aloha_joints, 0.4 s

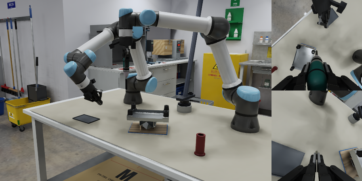R joints -2 24 92 78 87 -32, 519 -290 124, -62 8 -78, -34 86 37, 2. L joints 45 24 59 83 90 6, 436 -145 356, -1 -1 -100, -62 -78 1, 35. Camera 1437 779 503, -74 -63 -22, -65 76 0
[0.782, 0.427, 1.027, 1.454, 1.566, 0.110, 0.41, -0.040, 0.425, 1.613, 1.365, 1.514, -0.554, 0.02]

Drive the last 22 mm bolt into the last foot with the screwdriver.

[0.782, 0.427, 1.025, 1.452, 1.565, 0.110, 0.30, -0.058, 0.449, 1.592, 1.237, 1.400, -0.318, 0.00]
